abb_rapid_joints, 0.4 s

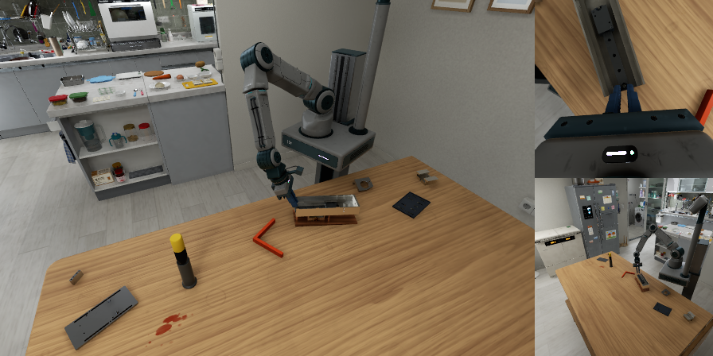R joints 15 52 36 115 -9 32 -102, 429 186 87, -29 34 -89, 83 55 -6, 11. Torso joints 572. Base. Camera 1082 701 811, -57 -58 -59, -71 71 -2
MoveAbsJ [15.0,52.3,36.5,115.5,-9.3,32.4,-102.0], vmax, fine, tool0;
g_MoveTo 11.1;
Set_torso [571.7];
Set_base [0.0,0.0,0.0];

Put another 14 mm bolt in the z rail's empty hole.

MoveAbsJ [18.4,45.1,41.3,116.3,-6.3,38.9,-101.4], vmax, fine, tool0;
